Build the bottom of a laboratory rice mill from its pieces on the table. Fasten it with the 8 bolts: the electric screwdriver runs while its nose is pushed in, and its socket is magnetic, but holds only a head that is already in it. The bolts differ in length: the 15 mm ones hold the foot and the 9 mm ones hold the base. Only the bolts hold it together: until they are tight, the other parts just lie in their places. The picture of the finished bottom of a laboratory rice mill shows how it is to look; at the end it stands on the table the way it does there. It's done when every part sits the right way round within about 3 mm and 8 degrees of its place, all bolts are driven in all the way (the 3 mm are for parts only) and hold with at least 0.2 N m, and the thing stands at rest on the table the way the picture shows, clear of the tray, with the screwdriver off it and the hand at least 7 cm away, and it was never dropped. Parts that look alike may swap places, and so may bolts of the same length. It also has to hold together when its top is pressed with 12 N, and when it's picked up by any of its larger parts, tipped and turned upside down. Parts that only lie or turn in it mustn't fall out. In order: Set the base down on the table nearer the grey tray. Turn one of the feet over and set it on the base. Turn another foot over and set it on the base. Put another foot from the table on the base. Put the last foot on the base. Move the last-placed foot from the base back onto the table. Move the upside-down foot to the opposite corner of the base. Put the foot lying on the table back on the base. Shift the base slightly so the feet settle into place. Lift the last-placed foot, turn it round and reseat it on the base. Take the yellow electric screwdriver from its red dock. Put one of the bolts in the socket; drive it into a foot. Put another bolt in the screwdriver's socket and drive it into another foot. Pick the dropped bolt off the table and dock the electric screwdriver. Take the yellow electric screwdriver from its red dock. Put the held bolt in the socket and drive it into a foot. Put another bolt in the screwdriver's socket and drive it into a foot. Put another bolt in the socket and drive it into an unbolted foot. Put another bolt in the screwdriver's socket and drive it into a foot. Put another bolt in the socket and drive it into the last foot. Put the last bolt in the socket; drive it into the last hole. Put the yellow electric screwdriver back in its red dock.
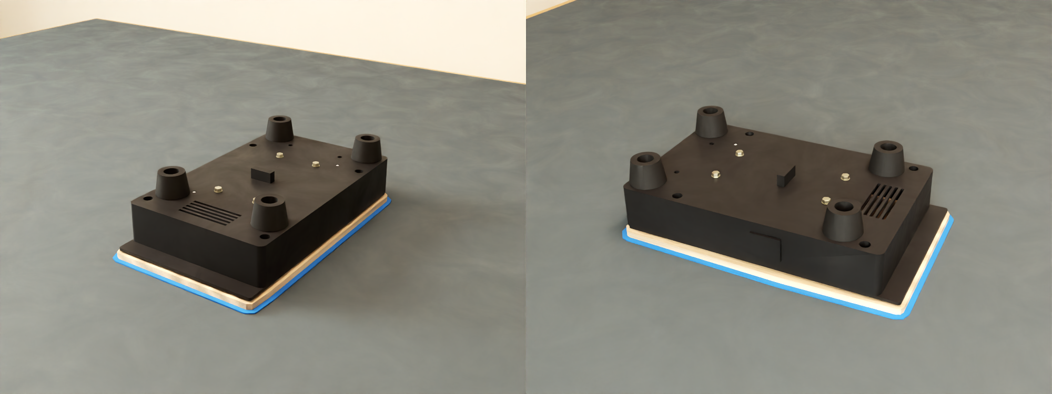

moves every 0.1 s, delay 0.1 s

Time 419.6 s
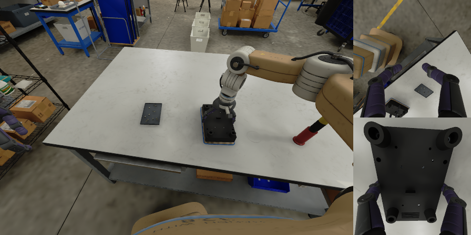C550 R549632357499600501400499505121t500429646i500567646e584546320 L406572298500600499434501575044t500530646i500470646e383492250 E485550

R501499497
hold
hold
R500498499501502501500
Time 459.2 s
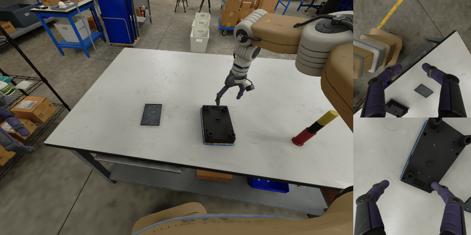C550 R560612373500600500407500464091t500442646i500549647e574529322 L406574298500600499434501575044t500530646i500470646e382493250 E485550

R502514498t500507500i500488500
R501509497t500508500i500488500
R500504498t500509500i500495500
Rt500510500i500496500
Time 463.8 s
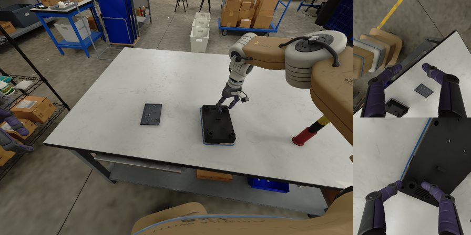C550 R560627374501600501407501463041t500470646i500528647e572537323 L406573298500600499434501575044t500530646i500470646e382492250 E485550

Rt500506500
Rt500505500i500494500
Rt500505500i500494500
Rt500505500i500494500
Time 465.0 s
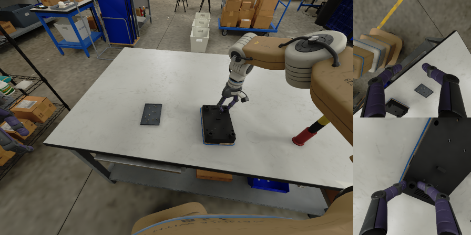C550 R560627373501600501407501463020t500481646i500518647e573537323 L406573298500600499434501575044t500530646i500470646e382492250 E485550

R500489498
R500486498
R501483498
R500487497
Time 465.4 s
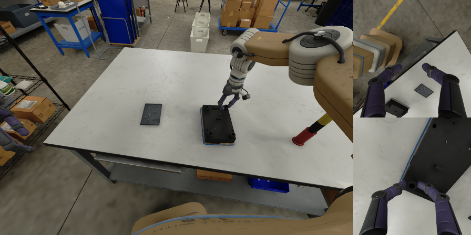C550 R560623374501600501407501463020t500481646i500518647e573535323 L406573298500600499434501575044t500530646i500470646e382492250 E485550

R500494497
hold
hold
hold
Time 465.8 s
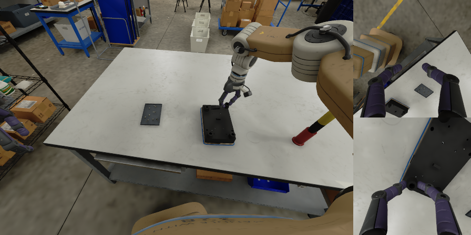C550 R560620374501600501407501463020t500481646i500518647e574533323 L406573298500600499434501575044t500530646i500470646e382492250 E485550

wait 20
R500498497
R500494497
R501488498
R500481498500500501500
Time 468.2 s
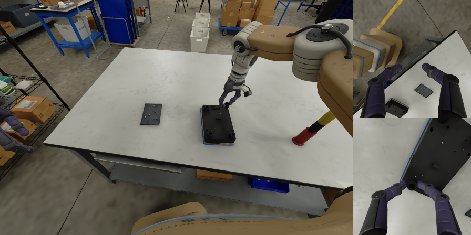C550 R560618374501600501407501463020t500481646i500518647e574532323 L406573298500600499434501575044t500530646i500470646e382492250 E485550

R499476497499499502500
R494472493496496505500
R489469487493492509500e491483499
R482468480490488515500e492482498
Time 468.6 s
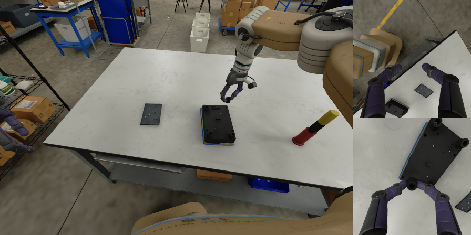C550 R558608373495600497409494459020t500481646i500518647e574527322 L406573298500600499434501575044t500530646i500470646e382492250 E485550

R478469474487485520500e490486498
R474468472487483524500
R473469471487482526500
R474470471488483528500
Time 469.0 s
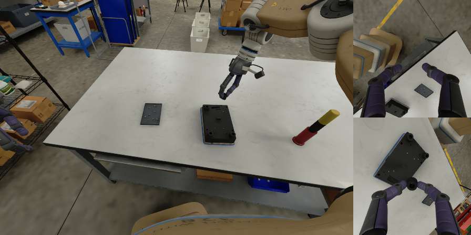C550 R548594363469592477426462444020t500481646i500518647e572519321 L406573298500600499434501575044t500530646i500470646e382492250 E485550

R474470470489484529500
R474470471491486529500
R473469472492487531500
R474471472493489531500
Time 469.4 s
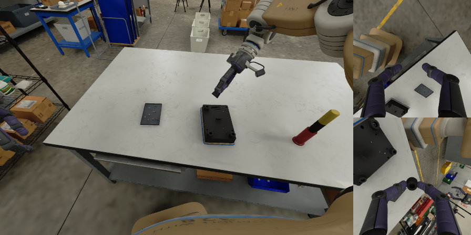C550 R535581351443569456463430439020t500481646i500518647e575518320 L406573298500600499434501575044t500530646i500470646e382492250 E485550

R474472471494490532500
R473472470495492533500
R473472470495493533500e515528501
R474472472496495532500
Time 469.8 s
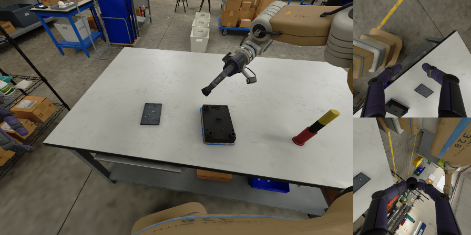C550 R523569339426534442508419442020t500481646i500518647e584522320 L406573298500600499434501575044t500530646i500470646e382492250 E485550

R474474474496497530500e513540499
R481480480497499523500
R488487486498500516500e508529497
R494493491499500508500
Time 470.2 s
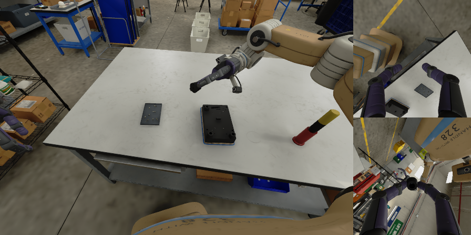C550 R513558330422503438540426446019t500482646i500518647e589537320 L406573298500600499434501575044t500530646i500470646e382492250 E485550

R499496496499500503500
R500499498
hold
hold
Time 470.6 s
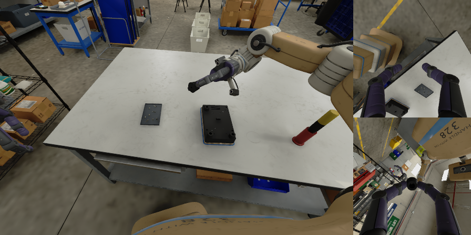C550 R513558330422498438544427447019t500482646i500518647e591541319 L406573298500600499434501575044t500530646i500470646e382492250 E485550

hold
hold
Rt500509496
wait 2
Rt500509497
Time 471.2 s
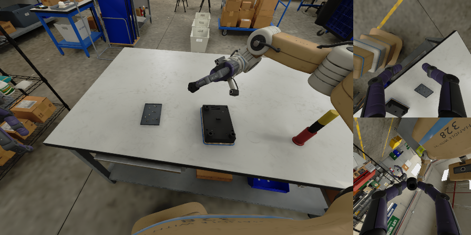C550 R513558330422498438544427447019t500482646i500518647e591542319 L406573298500600499434501575044t500530646i500470646e382492250 E485550

hold
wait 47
R502501500504500500500
R505505504510500500500
R511511509518500499500
